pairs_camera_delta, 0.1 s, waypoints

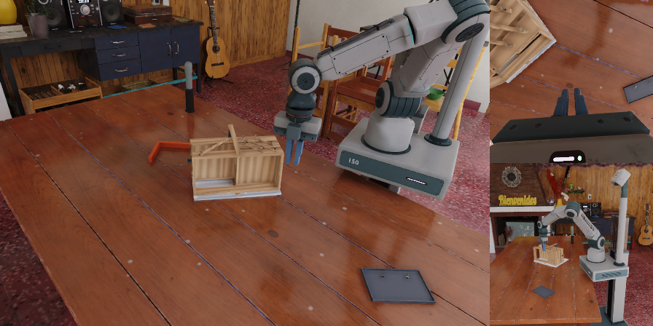R 127 -11 928, -5 86 52, 93 23 -30, 11. Base. Camera 679, 4 -85 -52

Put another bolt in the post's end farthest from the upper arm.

position x=+8 y=+11 z=-15 rotation rx=+0.1 ry=+0.4 rz=+0.2 | base forward=+10 left=+0 turn_left=+1.7
